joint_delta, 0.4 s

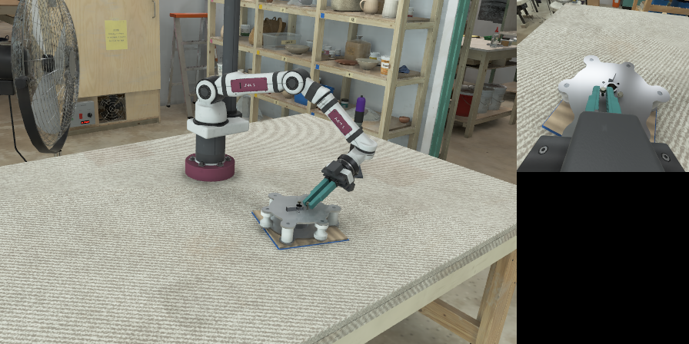R joints -24 71 60 -86 104 104, 479 3 836, 1 -87 -50, -100 -1 0, 11. Camera 1332 -920 1419, -70 60 -37, 63 77 6

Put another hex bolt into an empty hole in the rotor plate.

R501501502501497504496
